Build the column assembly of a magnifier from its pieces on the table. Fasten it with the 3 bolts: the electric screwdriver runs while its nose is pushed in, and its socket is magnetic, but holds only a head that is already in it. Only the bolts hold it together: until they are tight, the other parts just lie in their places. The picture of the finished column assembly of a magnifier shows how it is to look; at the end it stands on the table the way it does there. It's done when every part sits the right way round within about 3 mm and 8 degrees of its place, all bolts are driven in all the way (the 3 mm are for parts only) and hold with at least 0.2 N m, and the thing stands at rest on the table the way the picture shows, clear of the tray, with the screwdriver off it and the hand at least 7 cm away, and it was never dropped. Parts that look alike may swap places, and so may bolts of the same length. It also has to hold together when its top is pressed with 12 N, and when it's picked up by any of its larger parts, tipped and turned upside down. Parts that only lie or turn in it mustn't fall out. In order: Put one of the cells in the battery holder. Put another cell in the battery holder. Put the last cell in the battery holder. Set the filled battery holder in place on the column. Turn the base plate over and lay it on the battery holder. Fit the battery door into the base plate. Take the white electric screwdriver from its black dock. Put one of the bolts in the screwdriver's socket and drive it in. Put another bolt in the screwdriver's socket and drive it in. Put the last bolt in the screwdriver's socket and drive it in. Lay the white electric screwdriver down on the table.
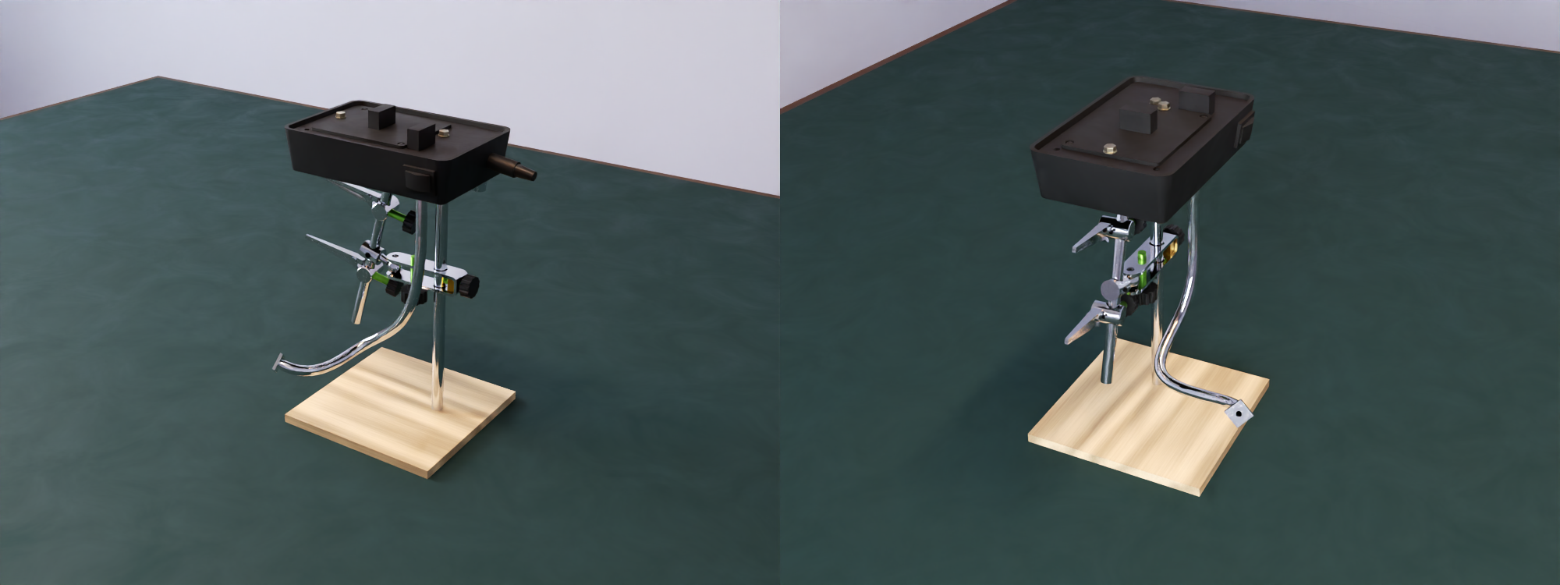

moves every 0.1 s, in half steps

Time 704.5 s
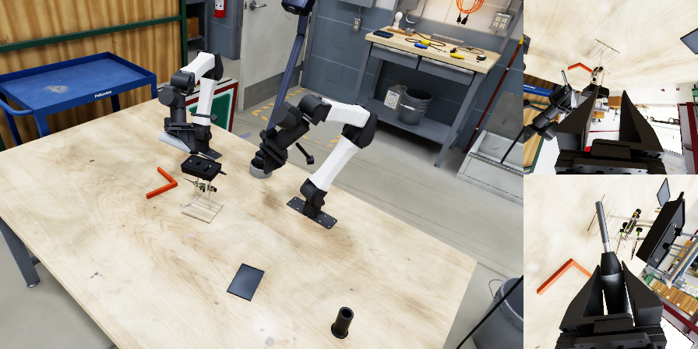C536 R453687529512578439534439428036 L519673490436577502503506400040

R502532502510520475500
R503530505512520478500
R505530509512520478500
R506532511512520476500
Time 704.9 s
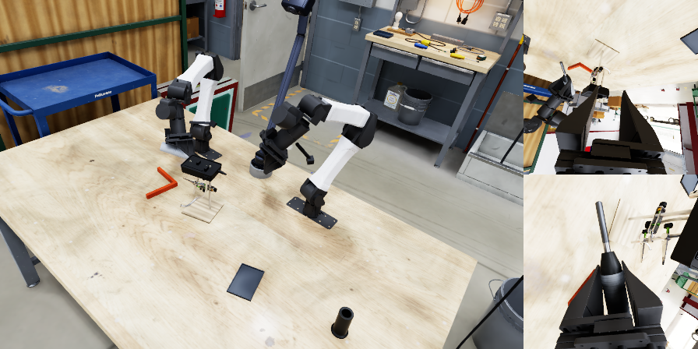C536 R454698534517586452513449415036 L519673490436577502503506400040

R508530512512520476500
R508528514514522476500
R510526514514522476500
R511528516514522476500
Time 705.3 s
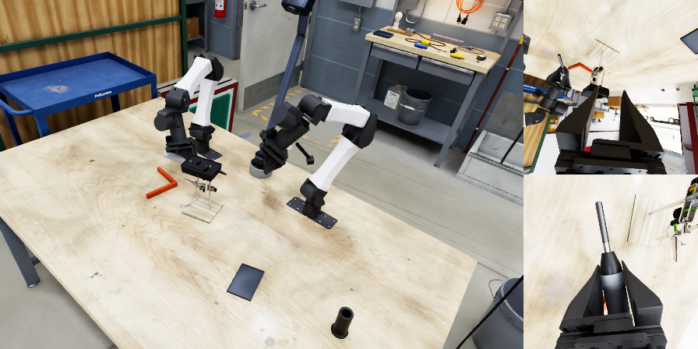C536 R455708540523590464492464407036 L519673490436577502503506400040

R513528519517522475500
R515526521519524475500
R517524519518524477500
R519522520516522478500
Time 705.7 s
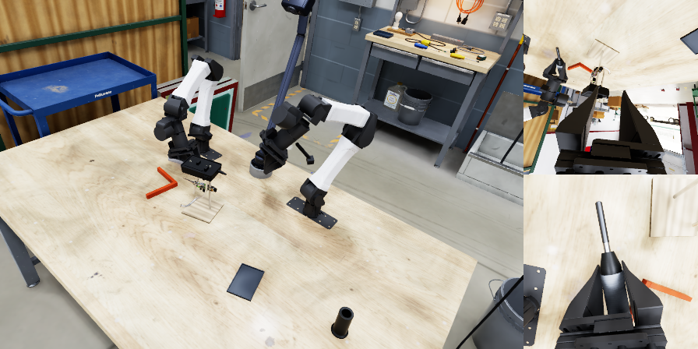C536 R458716546531592475473484405036 L519673490436577502503506400040

R517524517514520480500
R512524512509516481500
R510524504504512487500
R509520497500506490500
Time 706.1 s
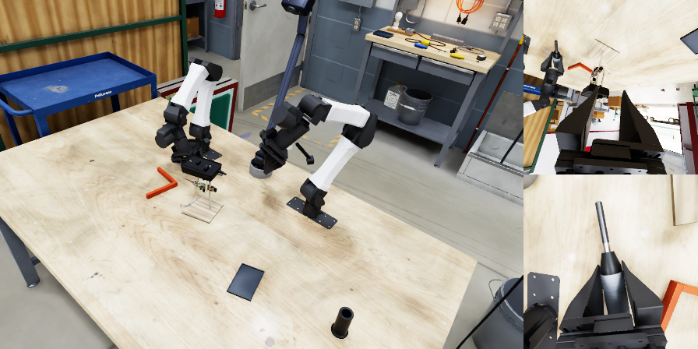C536 R460723551537591482462497407036 L519673490436577502503506400040

R507514493
R508506491
R506500489
R504494490495502495500
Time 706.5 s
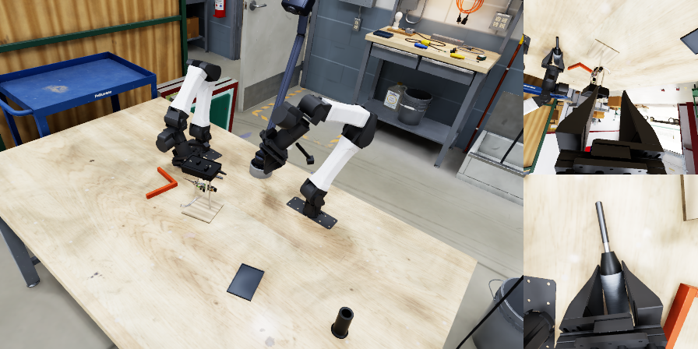C536 R460727552538591483462498408036 L519673490436577502503506400040

R504492490
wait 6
R502490490
R500488490496500499500
R499490492
R497492493496502499514
R499494494496500499500
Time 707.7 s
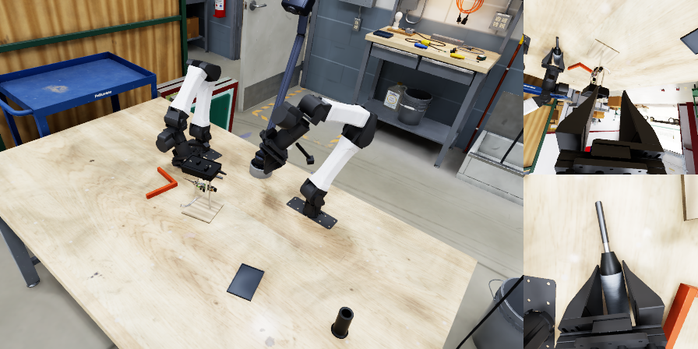C536 R460727552537591483461499408049 L519673490436577502503506400040

R499494494496500499489
hold
hold
hold
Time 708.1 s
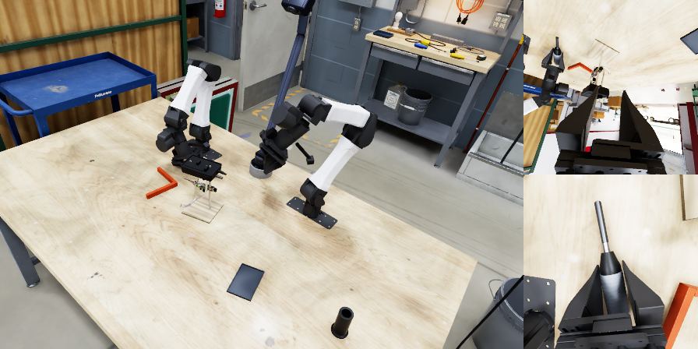C536 R460727551537591483461498408038 L519673490436577502503506400040

R501494496498500500504
hold
R499496494498500500511
hold
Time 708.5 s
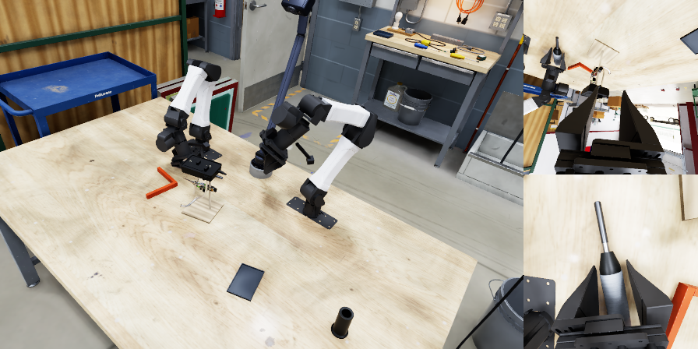C536 R460727551537591483462498408051 L519673490436577502503506400040

hold
R500496498
hold
hold
R501496496498500500500
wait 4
R501492496
R501482496
R499472496
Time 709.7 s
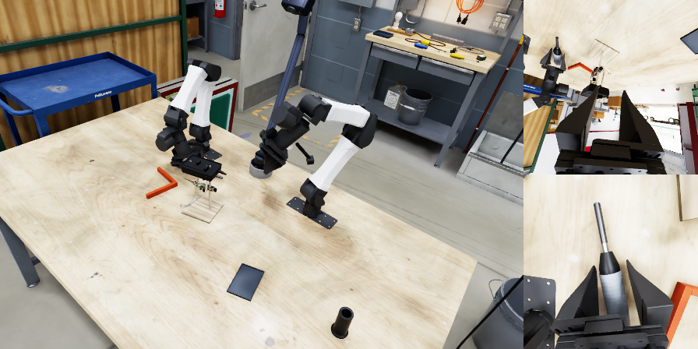C536 R460726551537591483461498408051 L519673490436577502503506400040

R496460497
R498450500498498502500
R491444503497496508500
R481448507497492516500
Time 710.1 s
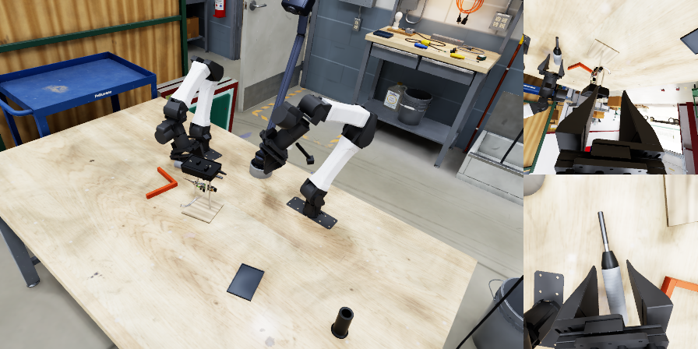C536 R459717551535592482462496407051 L519673490436577502503506400040

R465462514497488528503
R446480521497482540500
R428496528497478550505
R415504532500476557500
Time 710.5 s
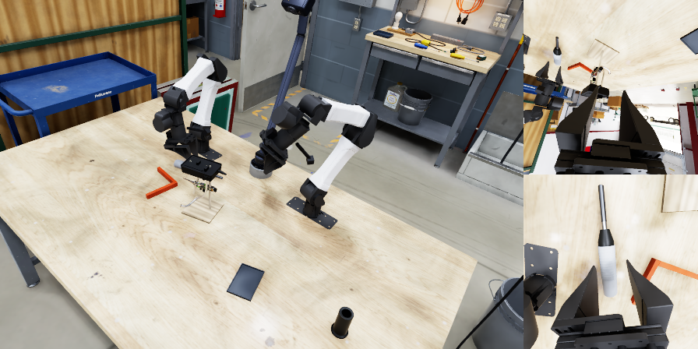C536 R449713555513598483475486404051 L519673490436577502503506400040

R408502539506476560507
R399496543512476561500
R403488546514480557500
R412482541516484549500
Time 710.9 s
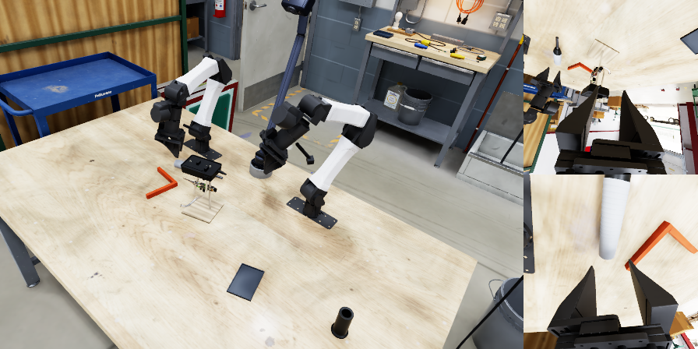C536 R431713563477597489497488401058 L519673490436577502503506400040

R429480534515488541500
R451484526511492528500
R469488517507496517506
hold
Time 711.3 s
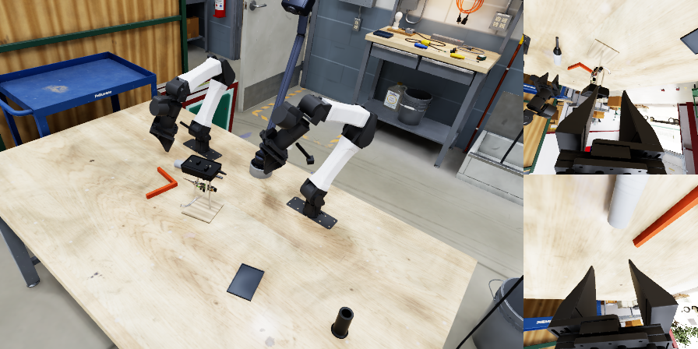C536 R420710569458591495505497400063 L519673490436577502503506400040

R493496503501500504497
hold
hold
hold
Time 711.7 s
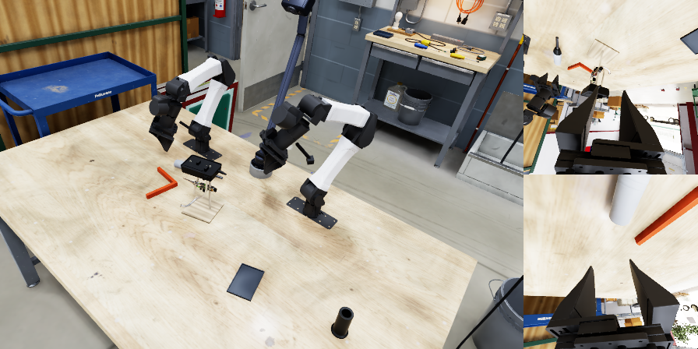C536 R420710569457590496505497400060 L519673490436577502503506400040

hold
hold
hold
hold
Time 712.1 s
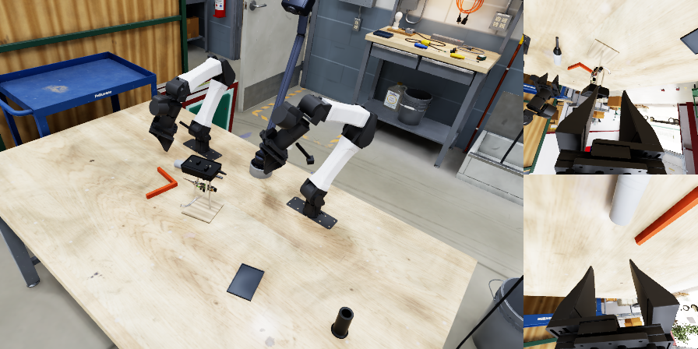C536 R420710569457590495505497400060 L519673490436577502503506400040

hold
hold
hold
hold
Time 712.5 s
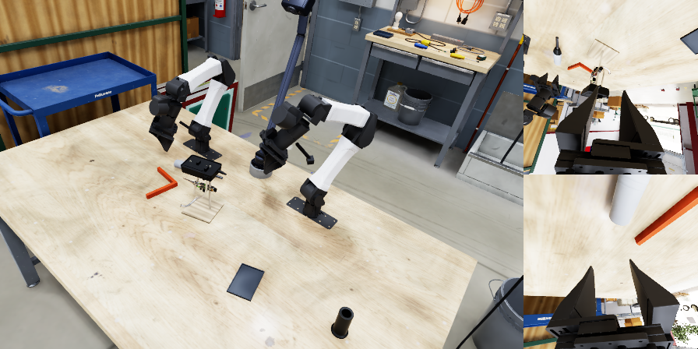C536 R420710569457590495505497400060 L519673490436577502503506400040

done
